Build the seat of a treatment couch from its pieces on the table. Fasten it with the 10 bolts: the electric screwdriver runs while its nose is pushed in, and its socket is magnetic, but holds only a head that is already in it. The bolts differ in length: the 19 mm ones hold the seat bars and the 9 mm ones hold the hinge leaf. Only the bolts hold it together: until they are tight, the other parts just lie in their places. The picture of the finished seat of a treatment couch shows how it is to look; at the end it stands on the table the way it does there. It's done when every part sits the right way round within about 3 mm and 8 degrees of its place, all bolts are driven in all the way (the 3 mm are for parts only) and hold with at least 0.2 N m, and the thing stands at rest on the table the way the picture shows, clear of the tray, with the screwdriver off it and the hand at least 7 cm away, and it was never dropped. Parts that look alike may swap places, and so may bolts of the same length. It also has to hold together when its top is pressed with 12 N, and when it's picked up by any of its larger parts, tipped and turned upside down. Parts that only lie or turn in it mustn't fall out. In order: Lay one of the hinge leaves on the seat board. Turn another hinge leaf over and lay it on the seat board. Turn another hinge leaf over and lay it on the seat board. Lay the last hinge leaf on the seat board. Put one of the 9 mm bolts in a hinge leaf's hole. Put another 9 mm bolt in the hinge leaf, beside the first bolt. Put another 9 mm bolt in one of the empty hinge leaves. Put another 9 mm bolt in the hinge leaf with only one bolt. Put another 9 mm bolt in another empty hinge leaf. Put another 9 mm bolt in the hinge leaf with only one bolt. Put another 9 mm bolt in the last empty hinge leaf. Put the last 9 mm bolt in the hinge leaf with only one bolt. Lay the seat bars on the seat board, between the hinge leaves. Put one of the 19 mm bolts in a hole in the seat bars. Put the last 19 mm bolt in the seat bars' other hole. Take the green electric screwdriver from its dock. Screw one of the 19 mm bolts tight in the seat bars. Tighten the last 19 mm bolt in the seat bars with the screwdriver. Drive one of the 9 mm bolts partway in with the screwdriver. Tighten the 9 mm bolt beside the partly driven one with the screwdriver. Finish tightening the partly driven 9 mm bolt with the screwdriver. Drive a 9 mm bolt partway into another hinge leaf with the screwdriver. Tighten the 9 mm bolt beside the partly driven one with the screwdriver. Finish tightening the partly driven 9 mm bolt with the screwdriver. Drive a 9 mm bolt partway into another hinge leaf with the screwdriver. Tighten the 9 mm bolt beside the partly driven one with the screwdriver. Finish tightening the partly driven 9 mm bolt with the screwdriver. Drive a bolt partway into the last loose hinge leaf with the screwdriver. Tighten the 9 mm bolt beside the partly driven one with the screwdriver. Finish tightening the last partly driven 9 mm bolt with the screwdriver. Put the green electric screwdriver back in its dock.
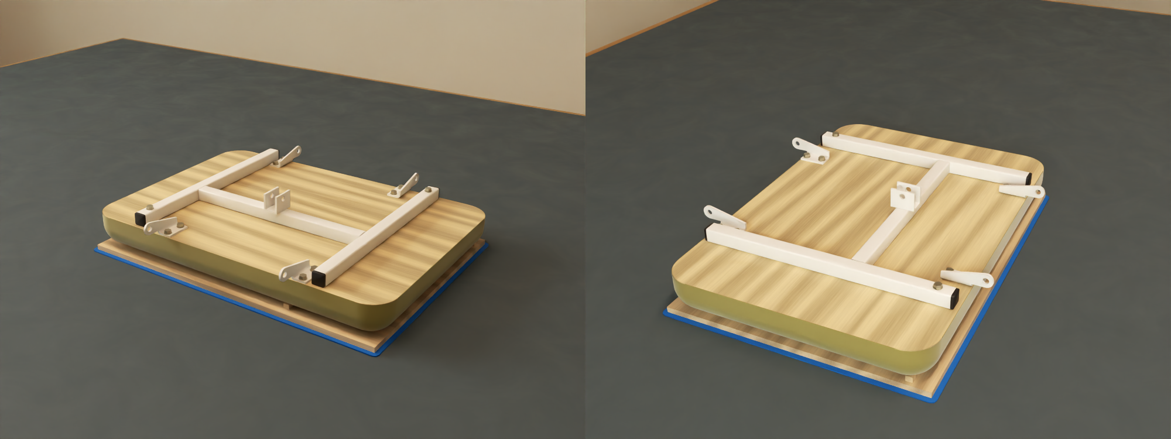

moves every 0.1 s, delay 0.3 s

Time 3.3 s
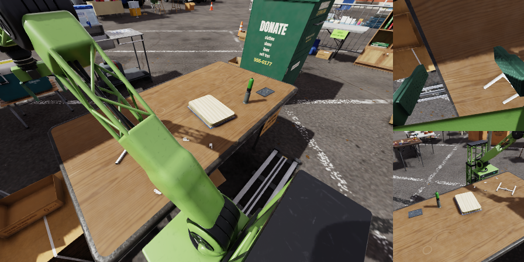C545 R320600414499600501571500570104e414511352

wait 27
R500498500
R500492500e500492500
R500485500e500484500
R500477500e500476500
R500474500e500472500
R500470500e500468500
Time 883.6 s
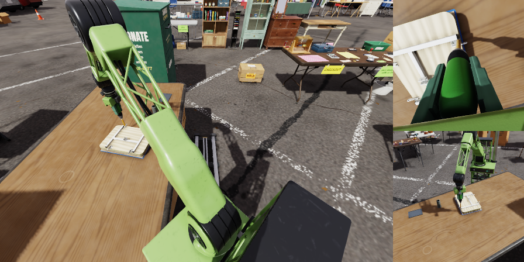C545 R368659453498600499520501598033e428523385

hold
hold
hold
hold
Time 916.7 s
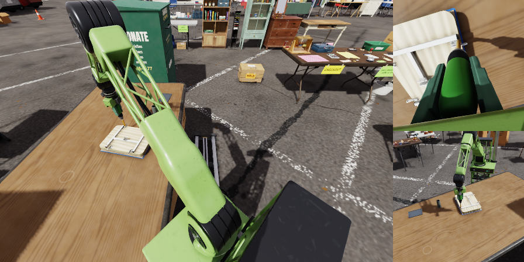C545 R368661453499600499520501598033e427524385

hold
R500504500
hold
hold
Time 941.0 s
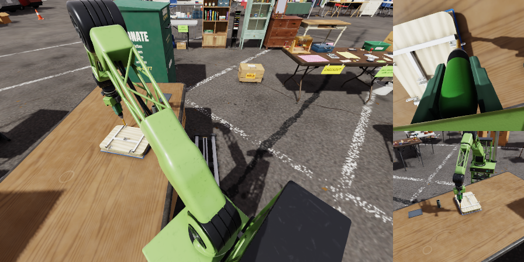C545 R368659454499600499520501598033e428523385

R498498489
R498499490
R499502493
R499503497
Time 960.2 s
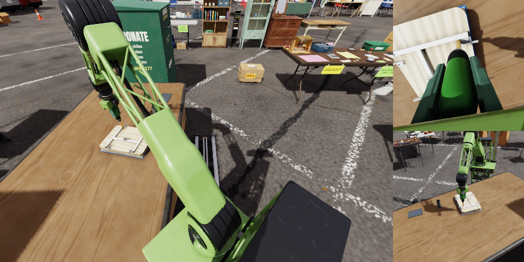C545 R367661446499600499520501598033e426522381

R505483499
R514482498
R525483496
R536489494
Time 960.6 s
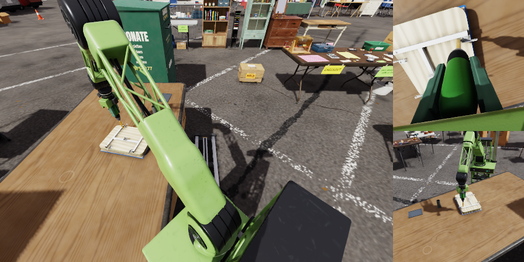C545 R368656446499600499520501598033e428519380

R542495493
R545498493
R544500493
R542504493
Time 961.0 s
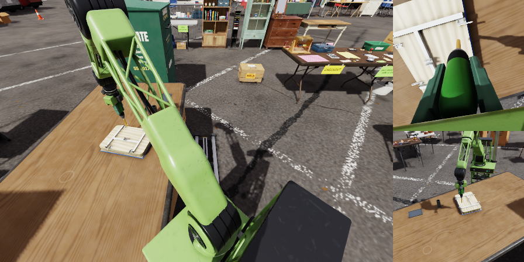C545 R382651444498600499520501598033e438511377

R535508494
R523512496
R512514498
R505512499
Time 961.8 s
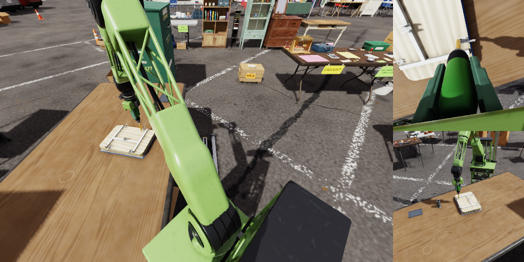C545 R402659440499600499520501598033e447507380

R500501500
hold
hold
hold
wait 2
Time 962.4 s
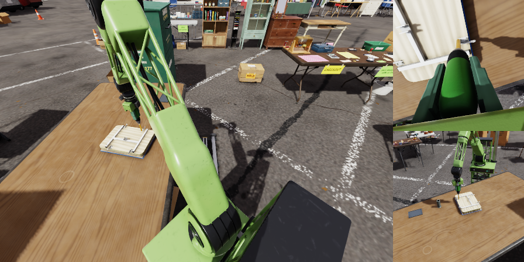C545 R402659440499600499520501598033e446508380

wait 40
R500500500
R500499499
R500497498
R499497497
R499499496
R499502497
R500503498
R500503500
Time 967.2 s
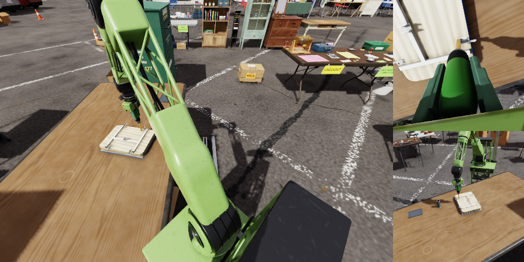C545 R402659439499600499520501598033e446507379

R500503500
hold
R500500500
hold
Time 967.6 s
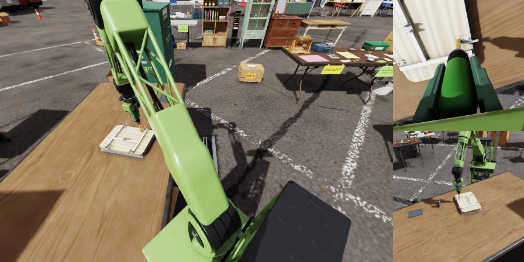C545 R402660439499600499520501598033e446508380

R500501500
hold
hold
hold
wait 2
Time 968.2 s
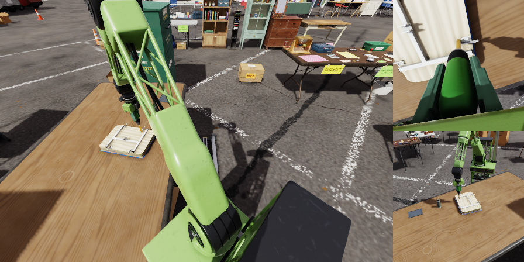C545 R402661439499600499520501598033e446508380

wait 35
R500500501
R500498501
R500495500
R500490500
R500487502
R501484507
R502483513500501500500
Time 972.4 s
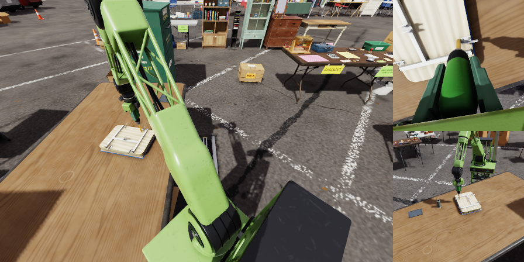C545 R402659439499600499520501598033e446507379

R505483524500502500500
R507485534500503500500
R509487542500503500500
R509489547500504500500
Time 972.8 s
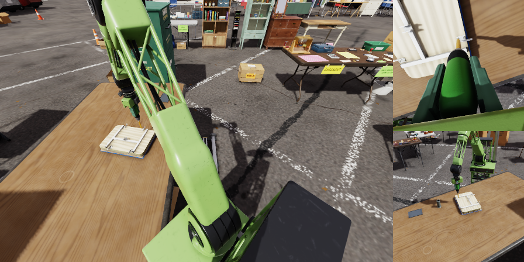C545 R403652445499600499522501598033e449505379

R510489549500504500500
R510490549501504500500
R510490549501504500500
R511490549501504500500
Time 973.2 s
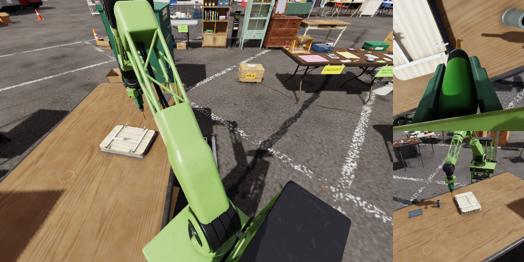C545 R406648461499600499526502596033e452509385

R511491548500504500500
R510492544500504500500
R507495536
R505496527501502500500
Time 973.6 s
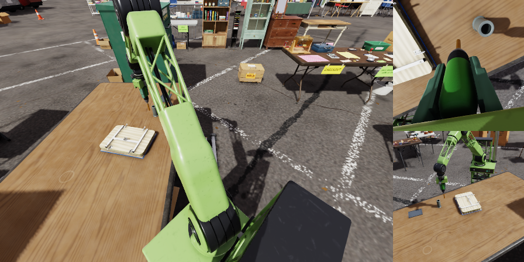C545 R412643485499600499533501594033e456518398

R503497516
R501498507
R500498502
hold
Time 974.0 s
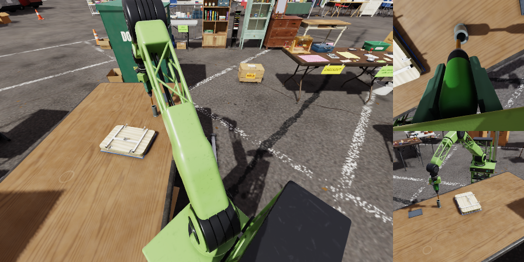C545 R414642497499600499536501593033e458523405

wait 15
R500501500
R500503500
R500508500
R501512500
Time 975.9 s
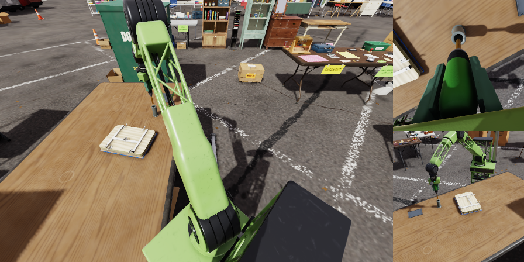C545 R414641498499600499536501593033e458524405

R501518499
R500522499
R500525499
R500525500
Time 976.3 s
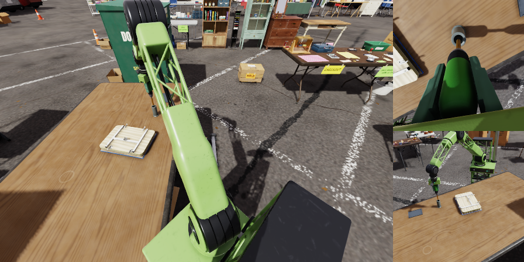C545 R414645498499600499536501593033e457525406

R500526500
R500526500
R500522500
R500516500
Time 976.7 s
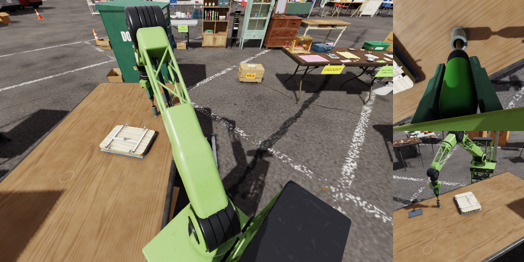C545 R414657497499600499536501593033e455531410

R500512500
R500508500
R500505500
R500504500
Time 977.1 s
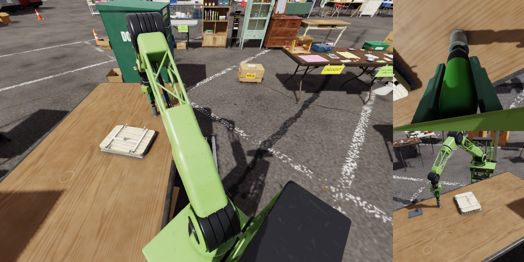C545 R414666497499600499536501593033e454535413

hold
R500501500
hold
hold
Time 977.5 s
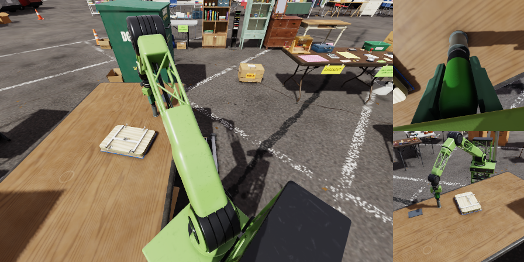C545 R414669498499600500536501593033e454536414

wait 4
R499501500500500500515
hold
R500501500
hold
hold
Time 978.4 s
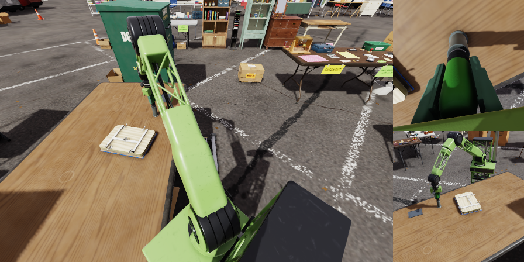C545 R414669498499600500536501593037e454536414

R500499500
R500496500
R500492500
R500486500
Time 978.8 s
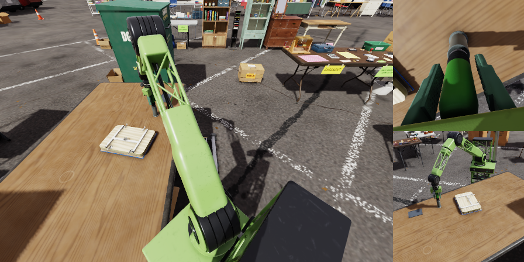C545 R414669498499600499536501593048e454536414

R500480500
R500474500
R500469500
R500464500
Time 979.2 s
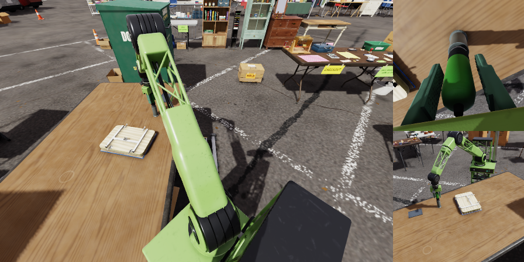C545 R414663498499600500536501593048e455533412

R501460500
R500460500
R500461500
R500467500
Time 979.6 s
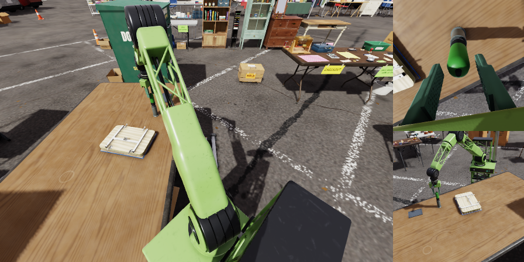C545 R414648498499600500536501593048e457526407

R500474501
R500483500
R500491500
R500497500
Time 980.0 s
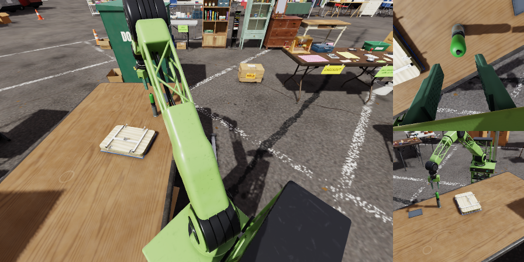C545 R414634498499600500536501593048e459521403

hold
hold
hold
hold
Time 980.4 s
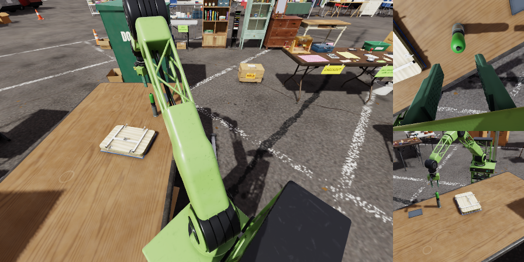C545 R414631498499600500536501593048e459520402

hold
hold
hold
hold
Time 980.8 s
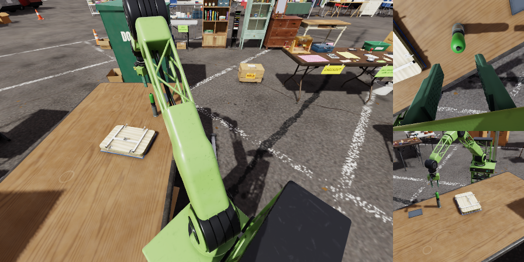C545 R414631498499600500536501593048e459520402

hold
hold
hold
hold
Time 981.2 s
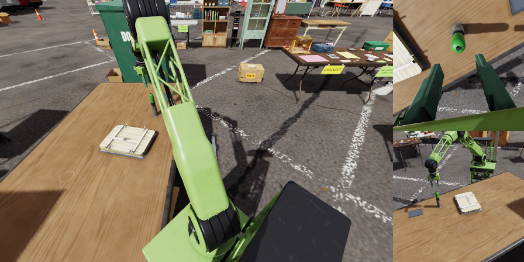C545 R414631498499600500536501593048e459520402

done
